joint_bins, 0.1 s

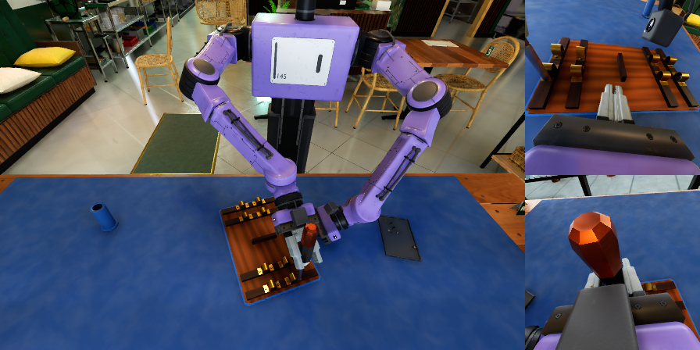R joints 89 12 61 71 13 33 -95, 705 31 123, 79 36 -50, 42 -91 1, 35. L joints 85 22 44 70 52 -36 52, 579 13 21, 23 -86 -46, -97 -26 0, 5. Torso joints 745. Base. Camera 989 -58 634, -74 -5 -68, -9 100 2

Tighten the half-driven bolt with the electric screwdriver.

128 128 128 128 127 128 128 71 128 128 128 128 128 128 128 20 128 128 128 128
